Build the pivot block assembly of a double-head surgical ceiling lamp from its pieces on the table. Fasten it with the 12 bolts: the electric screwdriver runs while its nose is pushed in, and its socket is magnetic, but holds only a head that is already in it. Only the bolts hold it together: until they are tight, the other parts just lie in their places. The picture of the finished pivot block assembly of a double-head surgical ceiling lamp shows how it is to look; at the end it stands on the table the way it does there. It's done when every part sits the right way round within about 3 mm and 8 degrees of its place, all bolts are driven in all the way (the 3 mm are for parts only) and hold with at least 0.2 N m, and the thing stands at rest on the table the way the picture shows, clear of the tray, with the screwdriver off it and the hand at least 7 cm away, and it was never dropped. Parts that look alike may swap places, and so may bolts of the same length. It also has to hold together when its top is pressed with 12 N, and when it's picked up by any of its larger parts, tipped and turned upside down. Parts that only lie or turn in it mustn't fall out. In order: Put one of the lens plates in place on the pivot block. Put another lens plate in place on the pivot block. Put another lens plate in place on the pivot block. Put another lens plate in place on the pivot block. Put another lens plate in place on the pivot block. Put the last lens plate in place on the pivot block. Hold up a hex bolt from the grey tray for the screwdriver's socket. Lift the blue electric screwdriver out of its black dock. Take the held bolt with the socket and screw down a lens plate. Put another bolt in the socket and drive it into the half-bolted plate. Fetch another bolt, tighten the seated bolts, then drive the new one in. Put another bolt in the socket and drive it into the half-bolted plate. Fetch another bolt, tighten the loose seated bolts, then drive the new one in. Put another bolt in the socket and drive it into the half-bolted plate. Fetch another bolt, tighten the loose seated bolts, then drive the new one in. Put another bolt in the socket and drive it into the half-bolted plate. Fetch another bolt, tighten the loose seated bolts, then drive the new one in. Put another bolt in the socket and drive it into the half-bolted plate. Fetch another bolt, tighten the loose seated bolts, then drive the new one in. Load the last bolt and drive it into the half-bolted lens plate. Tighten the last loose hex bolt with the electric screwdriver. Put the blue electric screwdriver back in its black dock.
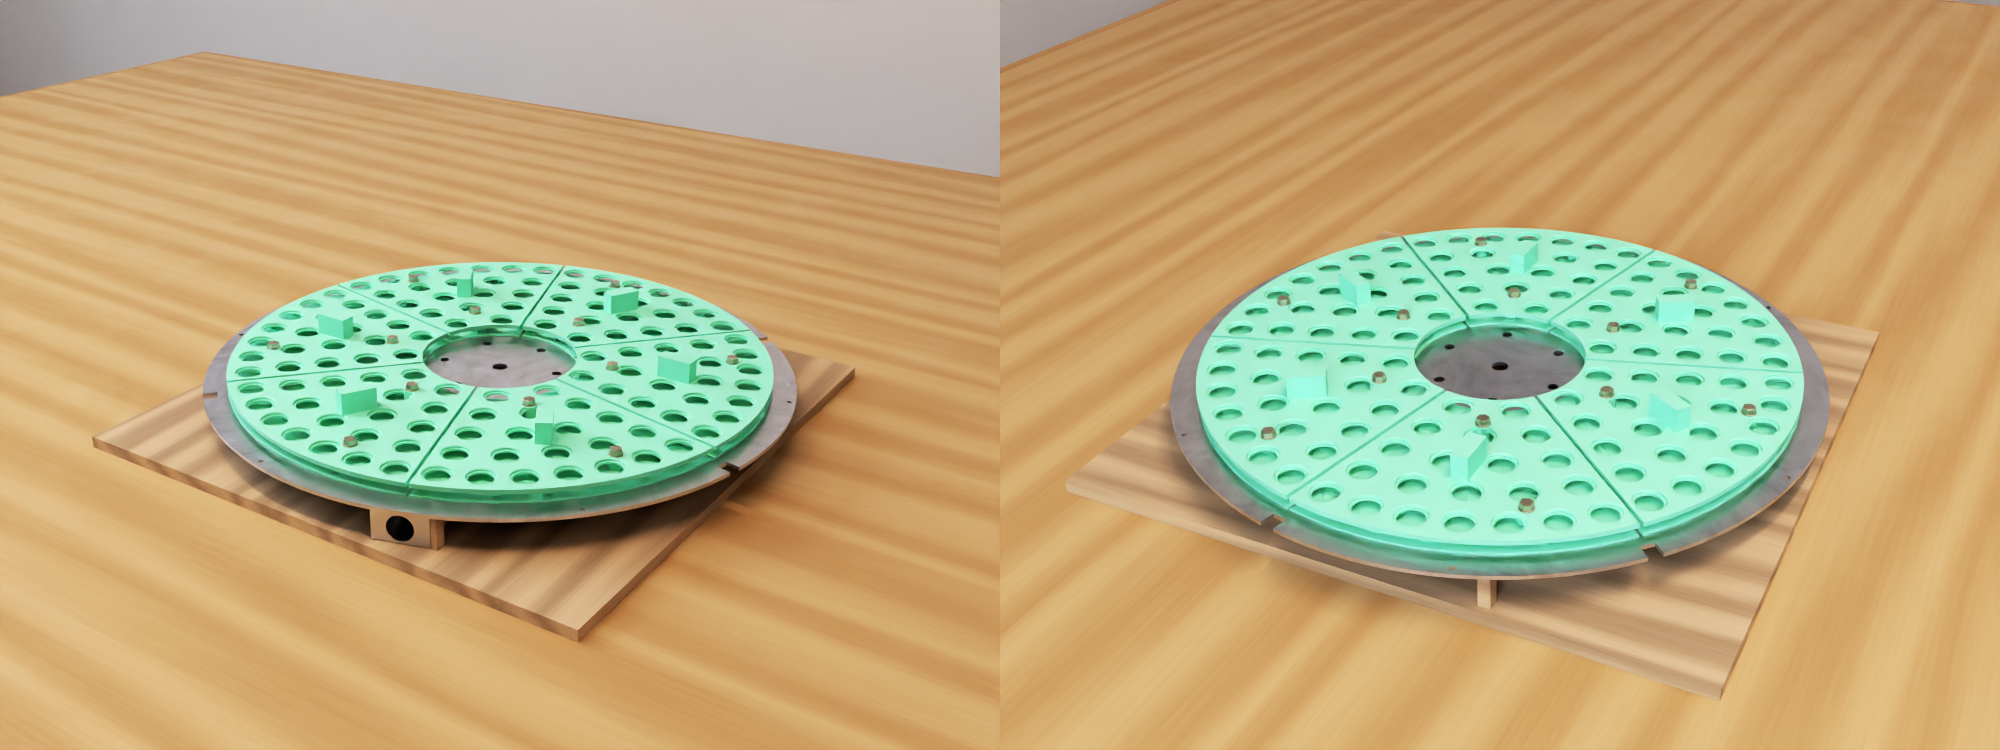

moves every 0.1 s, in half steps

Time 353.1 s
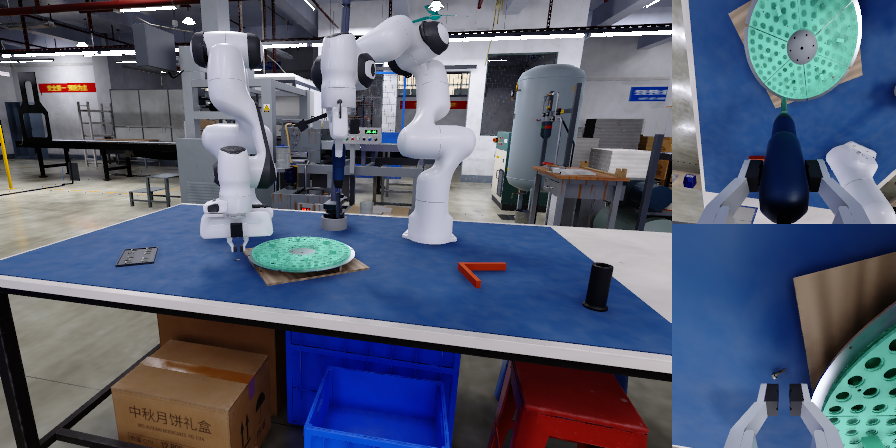C514 R428589516501600499596500529009e412443573 L500519506501600500496500600036e566436602

R500500500500412500500
R500500500500412500500
R500500500500412500500
R500500500502412500500
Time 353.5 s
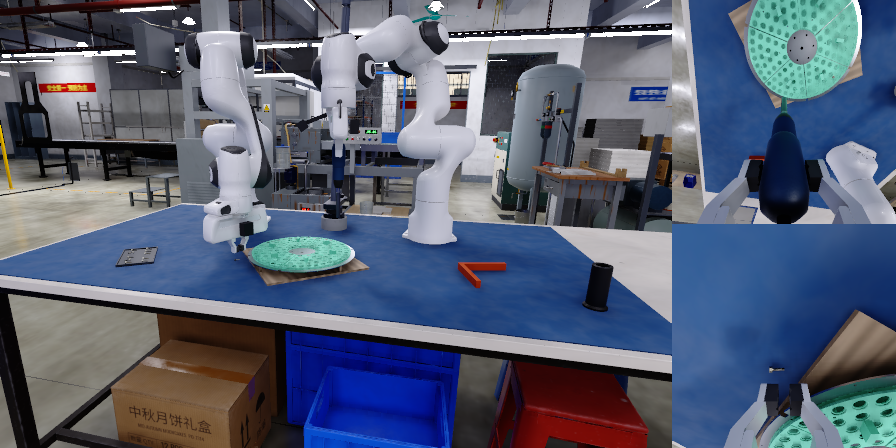C514 R429589515500600500563500578009e408444572 L500519506501600500496500600036e566436602

R498500500502412500500
R500500500500412498500
R500500500500412498500
R500500500500412500500
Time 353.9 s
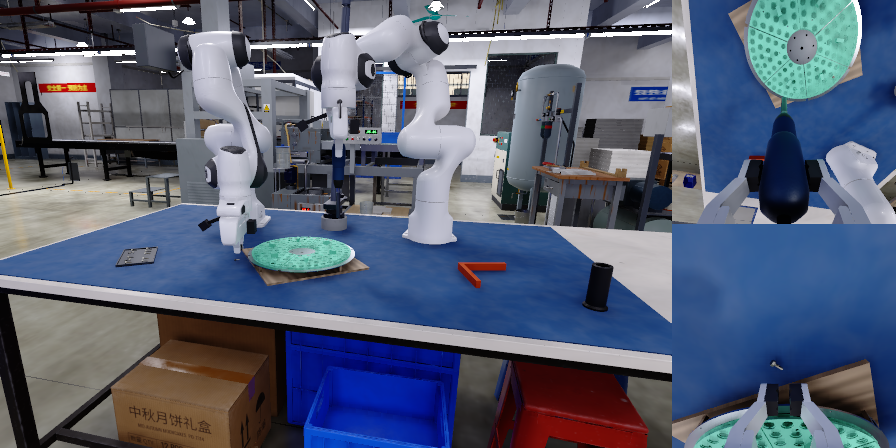C514 R429589516500600500500500600009e403444571 L500519506501600500496500600036e566436602

R500500500500412500500
R500500500500420500500
R500500500500438500500
R500500500502460500500
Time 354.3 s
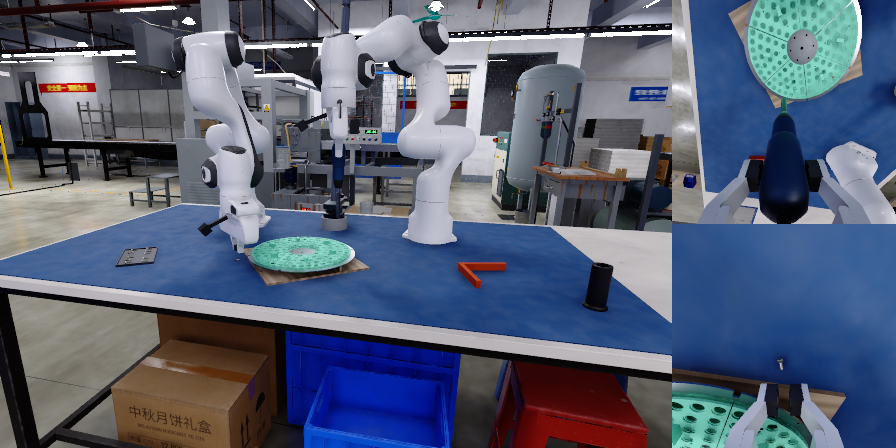C514 R429589516499600500437499577009e399445571 L500519506501600500496500600036e566436602

R500500500501482498500
R500500500500496498500
hold
hold
